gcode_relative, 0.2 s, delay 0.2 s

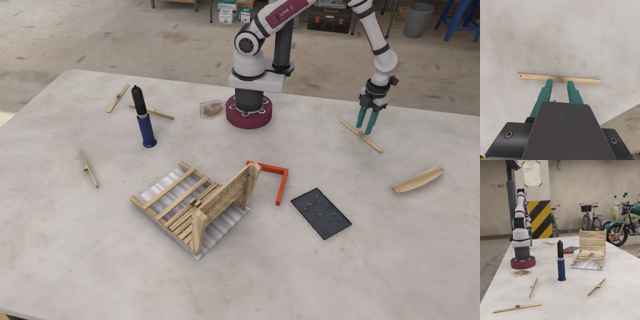R 39 402 39, 0 -1 -100, -74 -67 1, 30. Camera 993 191 765, -69 -16 -70, -22 98 -1

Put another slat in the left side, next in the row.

G91 G1 X-0.9 Y0.6 Z-4.8
